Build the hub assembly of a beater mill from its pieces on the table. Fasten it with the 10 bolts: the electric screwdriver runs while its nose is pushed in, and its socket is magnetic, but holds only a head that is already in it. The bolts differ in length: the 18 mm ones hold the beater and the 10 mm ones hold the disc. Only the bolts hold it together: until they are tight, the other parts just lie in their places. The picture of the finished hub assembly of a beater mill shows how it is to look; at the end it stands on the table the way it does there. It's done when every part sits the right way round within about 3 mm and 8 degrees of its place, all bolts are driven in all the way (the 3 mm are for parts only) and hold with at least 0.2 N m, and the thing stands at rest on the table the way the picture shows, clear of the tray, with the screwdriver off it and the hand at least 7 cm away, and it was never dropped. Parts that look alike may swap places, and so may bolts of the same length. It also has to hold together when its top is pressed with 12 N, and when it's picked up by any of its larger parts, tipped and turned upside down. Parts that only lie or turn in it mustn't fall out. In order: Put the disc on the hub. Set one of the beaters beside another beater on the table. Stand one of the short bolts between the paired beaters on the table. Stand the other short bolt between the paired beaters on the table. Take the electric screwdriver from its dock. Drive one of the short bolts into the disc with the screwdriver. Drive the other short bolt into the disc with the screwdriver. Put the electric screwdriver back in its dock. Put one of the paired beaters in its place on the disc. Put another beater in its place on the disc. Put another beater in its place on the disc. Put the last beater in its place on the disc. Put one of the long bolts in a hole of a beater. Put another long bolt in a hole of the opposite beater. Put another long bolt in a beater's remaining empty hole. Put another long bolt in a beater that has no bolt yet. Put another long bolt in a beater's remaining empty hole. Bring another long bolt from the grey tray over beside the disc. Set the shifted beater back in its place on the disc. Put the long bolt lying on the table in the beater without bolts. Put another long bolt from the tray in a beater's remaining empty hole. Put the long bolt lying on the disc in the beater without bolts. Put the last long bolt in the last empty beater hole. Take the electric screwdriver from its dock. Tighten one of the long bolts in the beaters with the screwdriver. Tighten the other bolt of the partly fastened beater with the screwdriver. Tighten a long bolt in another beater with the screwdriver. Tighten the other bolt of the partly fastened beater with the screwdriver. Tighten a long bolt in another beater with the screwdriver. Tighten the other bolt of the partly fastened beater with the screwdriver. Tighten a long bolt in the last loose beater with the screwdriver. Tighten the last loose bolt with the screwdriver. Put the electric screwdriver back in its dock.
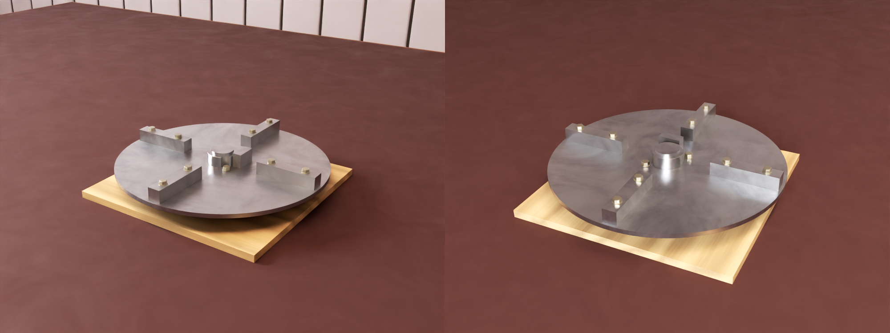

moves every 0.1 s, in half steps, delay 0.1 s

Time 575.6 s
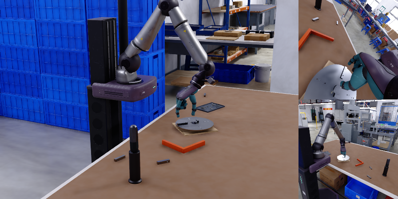C517 R538656687500600498405500469039t515509624i515584626m506543574r490540566l478539560e519534728

hold
R499498498
hold
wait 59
B500498500
B500491500
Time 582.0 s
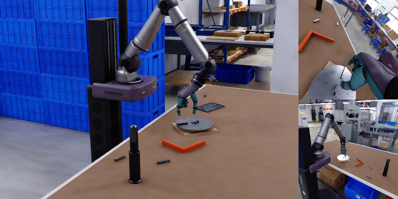C517 R539654686500600498405500469039t515509624i515584626m506543574r490540566l478539560e519534728

B500481500
B500470500
B499460499
B499451499
B499444500
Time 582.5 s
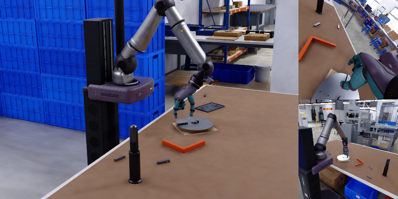C517 R534654676500600498405499469039t515509624i515584626m506543574r490540566l478539560e513534717

B500439500
B500435499
B499433499
B499433500
B499434500
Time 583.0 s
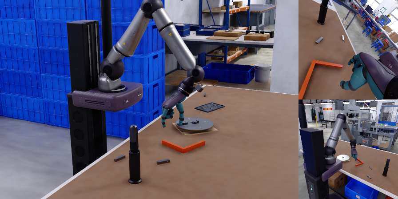C517 R518654645500600498405499469039t515509624i515584626m506543574r490540566l478539560e498534688

B499438500
B499443499
B500449499
B500457500
B500466500
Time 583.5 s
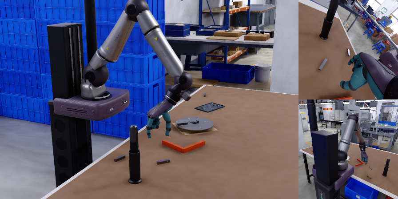C517 R503654616500600498405500469039t515509624i515584626m506543574r490540566l478539560e483534659

B500476500
B500487500
hold
hold
hold
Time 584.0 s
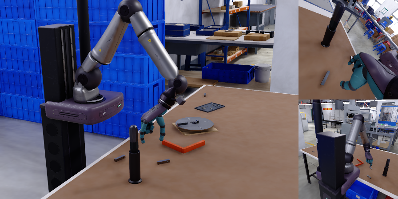C517 R498654606500600498405500469039t515509624i515584626m506543574r490540566l478539560e478534649

hold
hold
hold
hold
hold
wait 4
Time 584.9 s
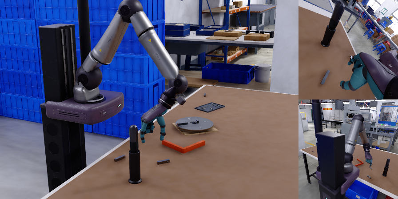C517 R498654607500600498405500469039t515509624i515584626m506543574r490540566l478539560e478534649

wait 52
R499496498
R501490497503500501500
R504482492508498502500
R513476487518498505500
R520478477524496508500
R526486471531496510500
